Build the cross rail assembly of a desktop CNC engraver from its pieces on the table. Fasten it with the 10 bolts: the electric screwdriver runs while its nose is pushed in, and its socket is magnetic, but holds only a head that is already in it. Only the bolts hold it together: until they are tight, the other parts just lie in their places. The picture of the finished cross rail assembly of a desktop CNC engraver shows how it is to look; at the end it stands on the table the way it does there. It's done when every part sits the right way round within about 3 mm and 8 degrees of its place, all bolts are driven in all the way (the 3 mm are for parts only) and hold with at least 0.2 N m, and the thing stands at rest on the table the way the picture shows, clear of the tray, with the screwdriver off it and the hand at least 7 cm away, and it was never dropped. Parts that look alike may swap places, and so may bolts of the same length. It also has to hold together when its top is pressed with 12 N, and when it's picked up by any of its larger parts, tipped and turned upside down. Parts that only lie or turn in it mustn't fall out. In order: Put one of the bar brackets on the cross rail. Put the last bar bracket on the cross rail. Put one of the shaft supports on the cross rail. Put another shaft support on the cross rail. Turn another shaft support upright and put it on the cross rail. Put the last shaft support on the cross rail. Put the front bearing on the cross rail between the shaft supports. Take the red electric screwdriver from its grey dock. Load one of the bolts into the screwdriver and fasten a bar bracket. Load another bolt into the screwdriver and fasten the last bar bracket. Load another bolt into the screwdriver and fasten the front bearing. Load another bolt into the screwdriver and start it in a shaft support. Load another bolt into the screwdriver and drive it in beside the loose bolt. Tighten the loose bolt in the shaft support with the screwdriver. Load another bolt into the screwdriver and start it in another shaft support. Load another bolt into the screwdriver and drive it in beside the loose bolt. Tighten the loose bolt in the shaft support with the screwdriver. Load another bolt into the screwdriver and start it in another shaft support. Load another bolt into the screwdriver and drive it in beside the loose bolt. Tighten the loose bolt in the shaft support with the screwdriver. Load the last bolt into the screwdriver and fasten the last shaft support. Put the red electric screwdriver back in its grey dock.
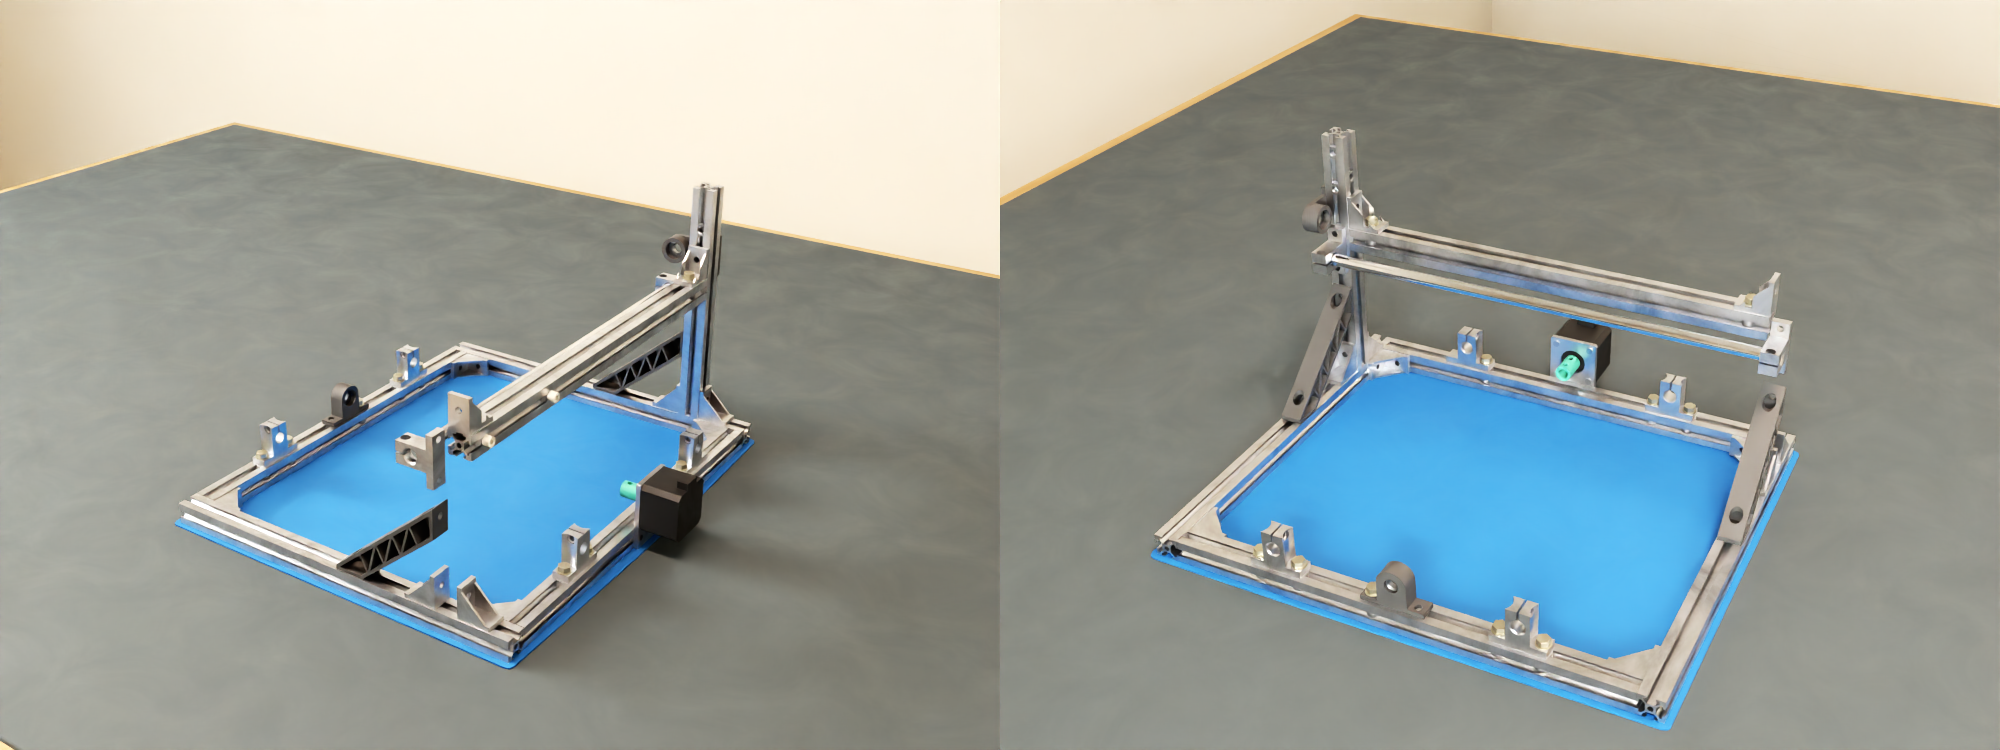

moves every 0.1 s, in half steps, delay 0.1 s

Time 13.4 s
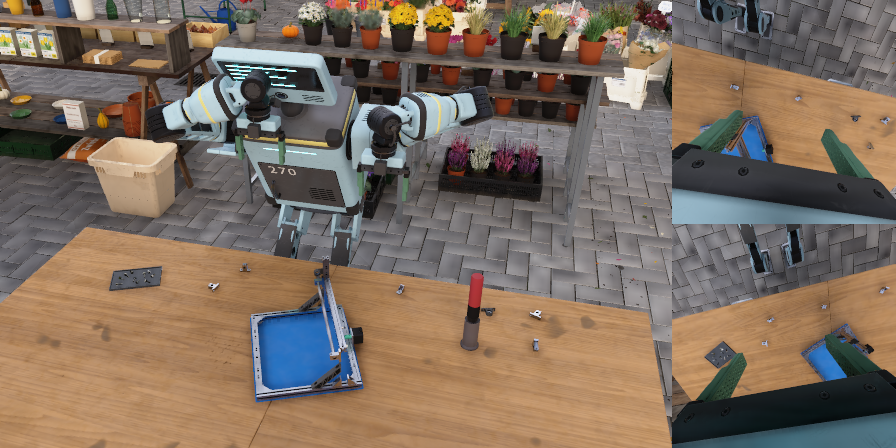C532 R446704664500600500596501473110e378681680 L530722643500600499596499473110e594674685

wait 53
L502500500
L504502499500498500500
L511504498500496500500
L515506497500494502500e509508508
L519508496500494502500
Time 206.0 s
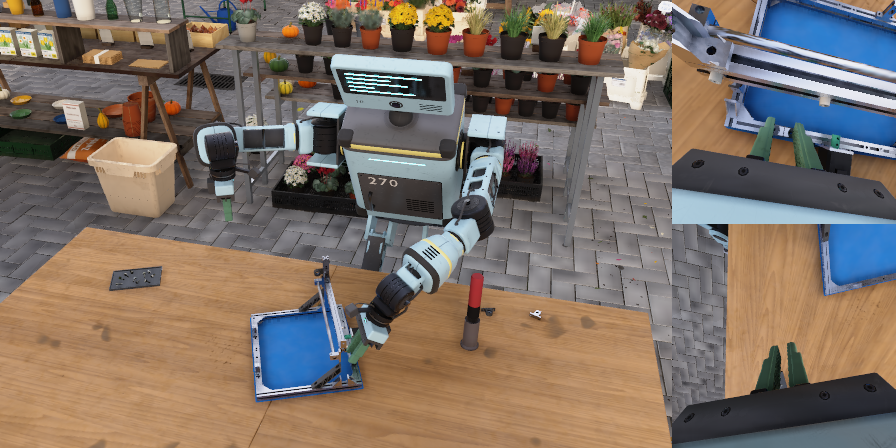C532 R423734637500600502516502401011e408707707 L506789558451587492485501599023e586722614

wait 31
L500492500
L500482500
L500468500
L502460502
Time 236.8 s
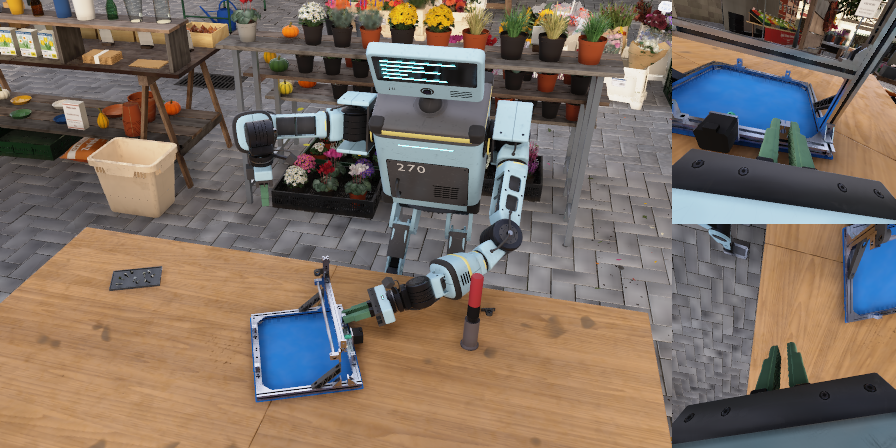C532 R447734657500600502516502401011e431706727 L501787594405526485485501599013e615760647

hold
L500502500
hold
hold
hold
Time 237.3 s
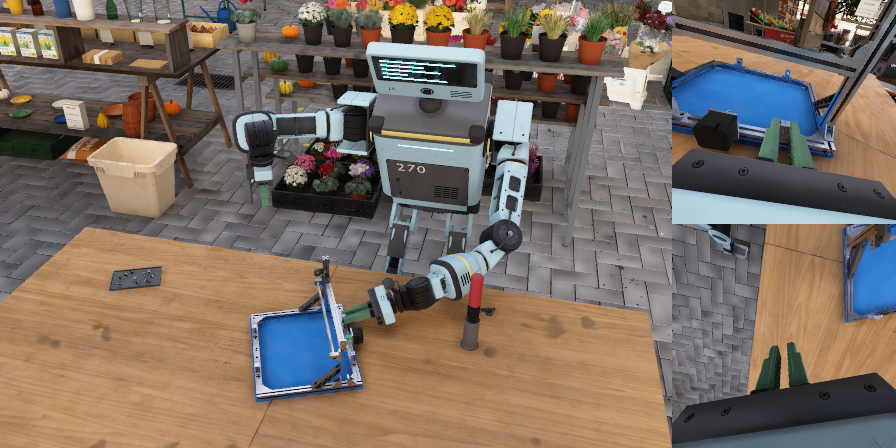C532 R447734657500600502516502401011e431706727 L501788594405526485485501599013e615760647

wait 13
L500500500500500500515
L500500500500500500510
hold
hold
hold
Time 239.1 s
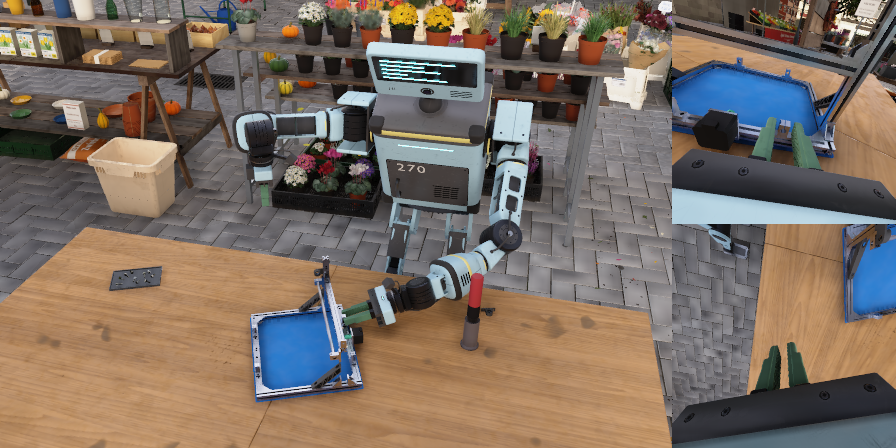C532 R447734657500600502516502401011e431706727 L501788594405526485485501599023e615760647

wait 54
L500498500
L500488500
L502476500
L502466500
L504456499498500498500
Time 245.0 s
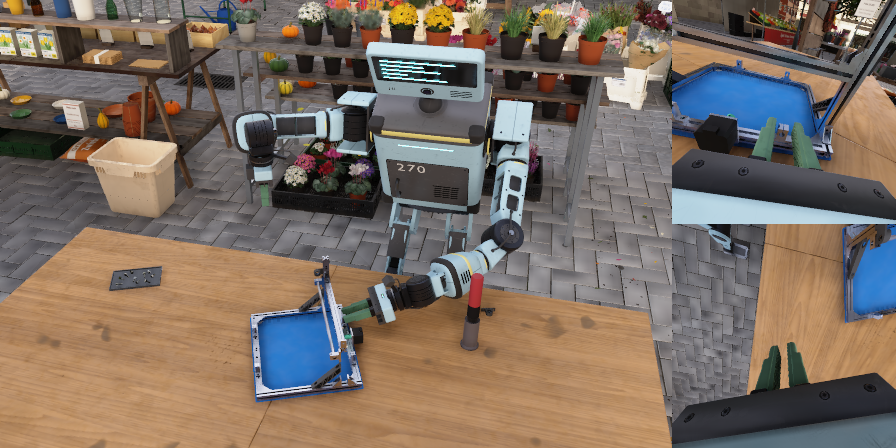C532 R447734657500600502516502401011e431706727 L501785595405526485485501599023e618758645

L520440502493504493500
L540428504489508486500
L560428508484514477500
L573432510479518471500e574396457
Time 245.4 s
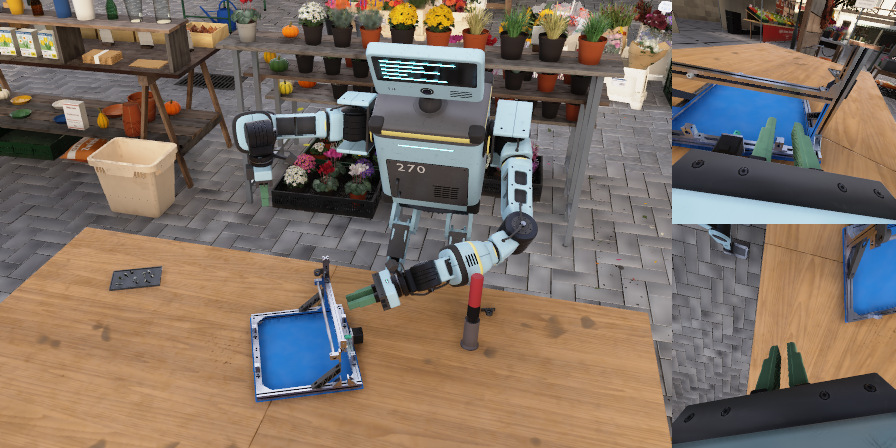C532 R447734657500600502516502401011e431706727 L507771595406532487489508599023e629743635

L586444511476522469500
L596462511476526467505
L602478512476530465500e568446497
L606488513474532464504
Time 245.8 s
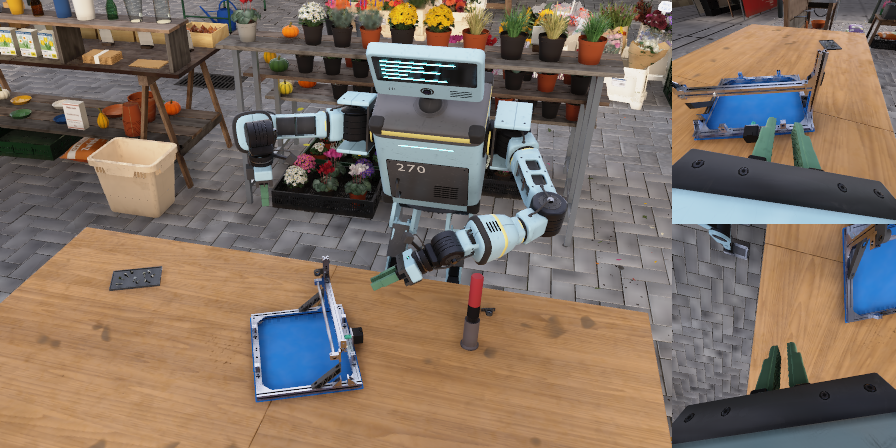C532 R447734657500600502516502401011e431706727 L526761598415552494509526596023e645726632

L606498513474536464500
L606504513477540463500
L606500513479542463500e542464506
L606498513480544466500
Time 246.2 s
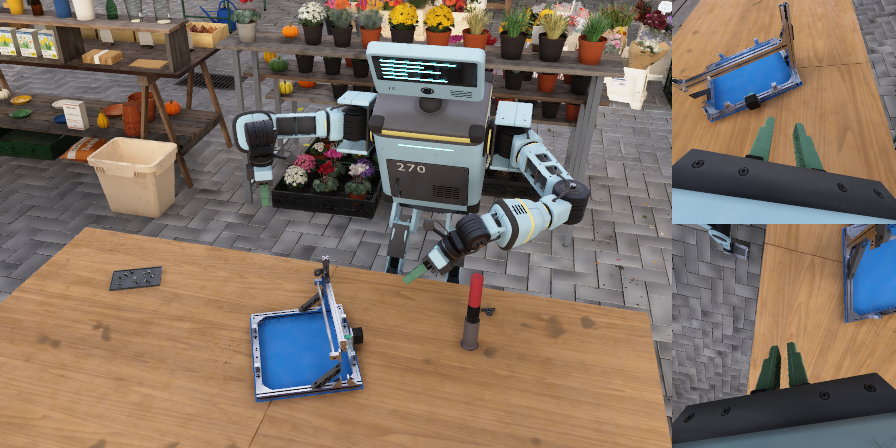C532 R447734657500600502516502401011e431706727 L549760600431572503541536584027e657719633

L604496510484548466500
L604496508486550467503
L604504510488550467500e525472509
L606516511490550469503
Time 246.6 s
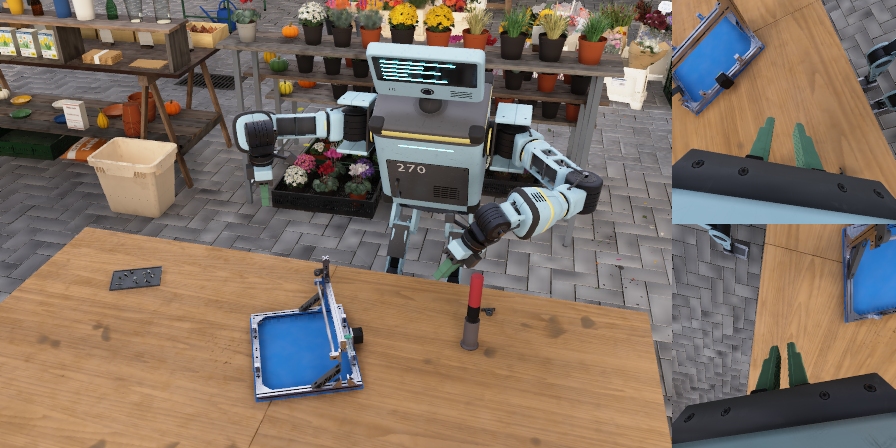C532 R447734657500600502516502401011e431706727 L574760603457589514577529557030e663713635

L600532511494550470500
L591554512497550473500
L576574509499546475500
L564586506501542476500e494520499
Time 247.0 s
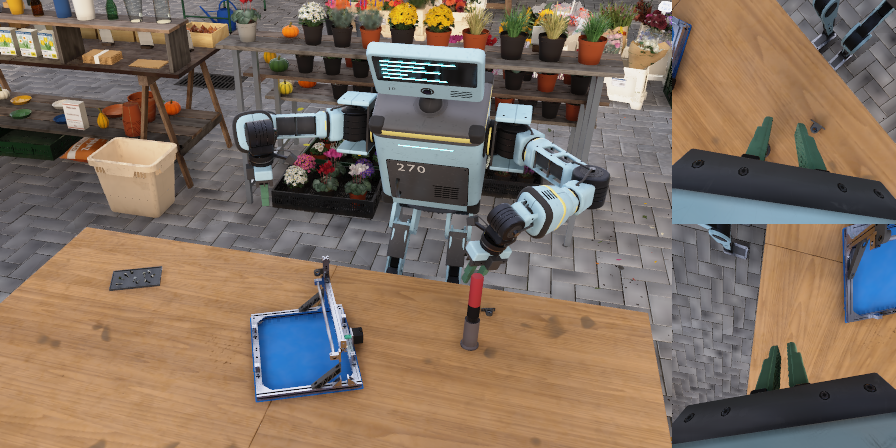C532 R447734657500600502516502401011e431706727 L592769605479596520595515529032e667715637

L552588506504538480500
L542580506503530484500
L529566506502518490500
L516544501501510494500
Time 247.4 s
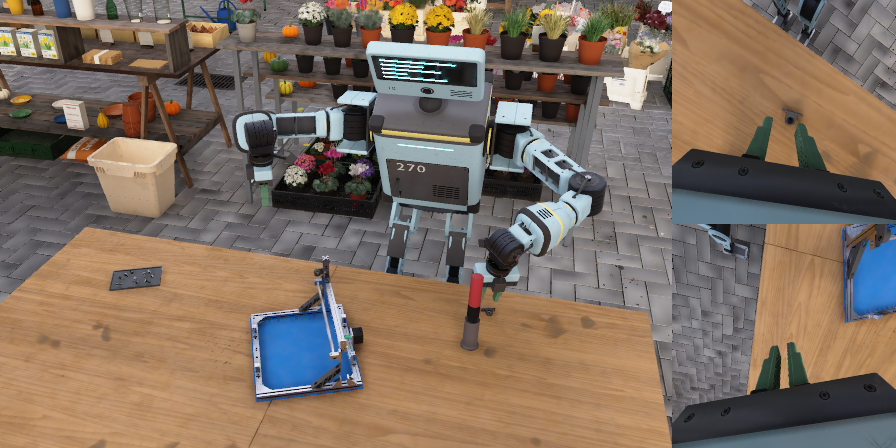C532 R447734656500600502516502401011e431705727 L602786606498597525600501504032e665720637

L506524499
hold
hold
hold
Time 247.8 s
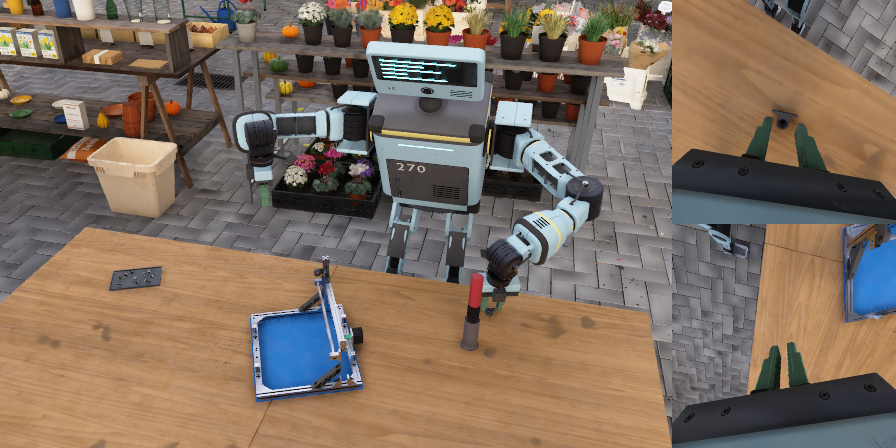C532 R447734657500600502516502401011e431705727 L603791606500597526600500502032e664721636

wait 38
L500502502
L497506504
L500510502
L500510500
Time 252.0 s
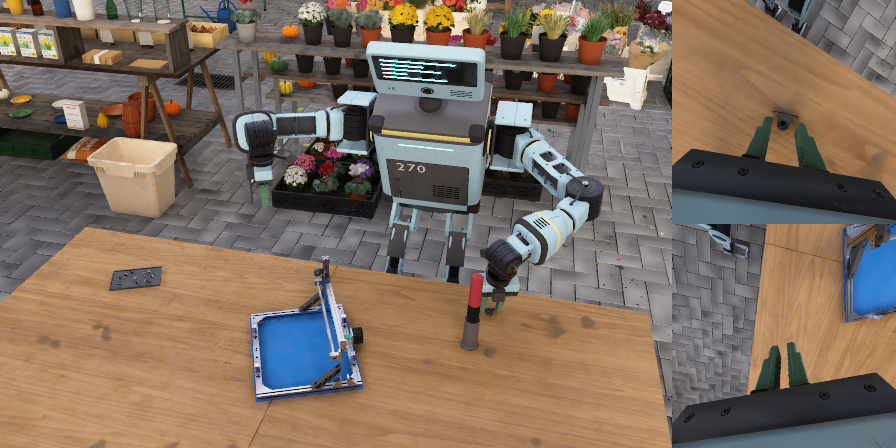C532 R447734657500600502516502401011e431705727 L603792607500597526600500502032e664722636

L500510500
L500512502
L500512502
L500512500e498498498
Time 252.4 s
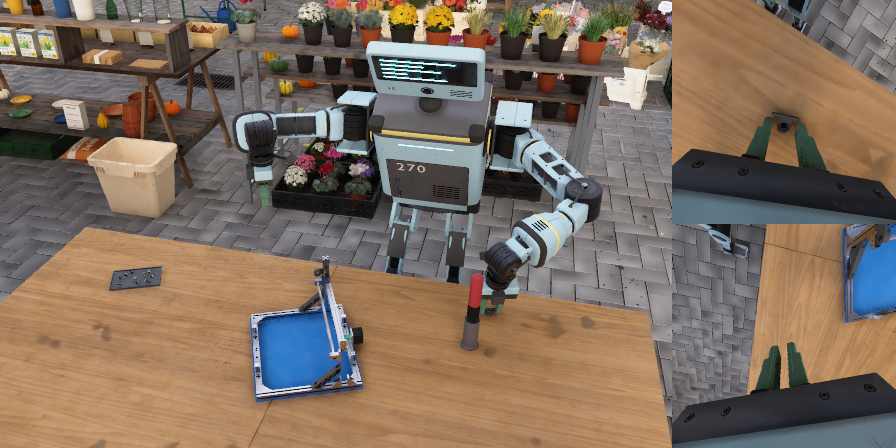C532 R447734657500600502516502401011e431705727 L603794607500597526600500502032e664723636

L500512500
L500510500
R500500500 L500500500
hold
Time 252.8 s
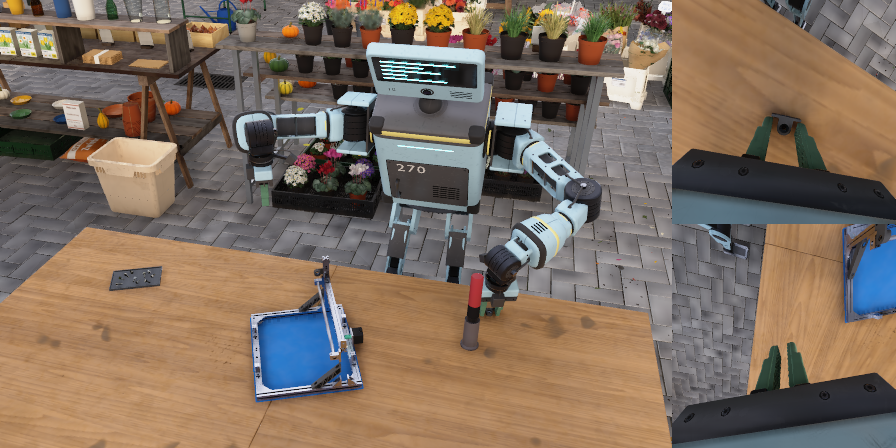C532 R447734657500600502516502401011e431706727 L603796607500597526600500502032e664723636

hold
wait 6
L500498500500500500468
hold
hold
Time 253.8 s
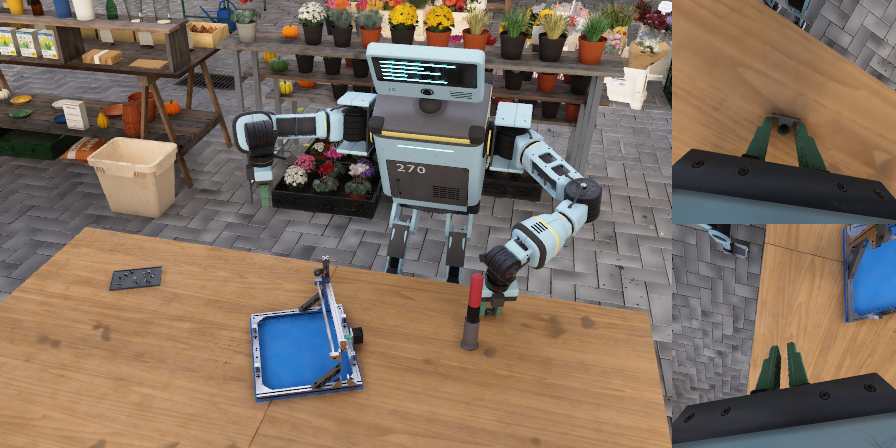C532 R447734657500600502516502401011e431706727 L603795607500597526600500502018e664723636

hold
hold
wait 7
L502486502498500500500
L503464507496500501500
